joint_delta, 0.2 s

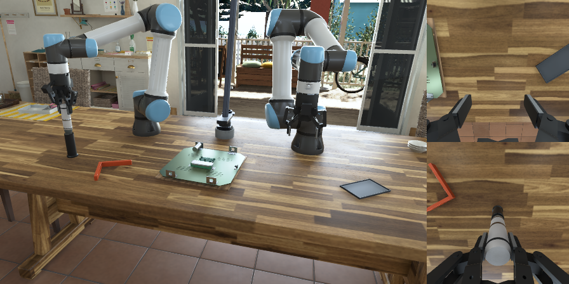R joints -43 -10 118 108 90 -43, 441 -593 979, 0 -1 -100, 0 -100 1, 35. L joints -16 -19 127 109 90 -16, 419 381 961, 1 0 -100, 0 100 0, 85. Camera 1522 347 1338, -90 -24 -37, -26 96 1

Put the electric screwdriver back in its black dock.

R499500503503500499527
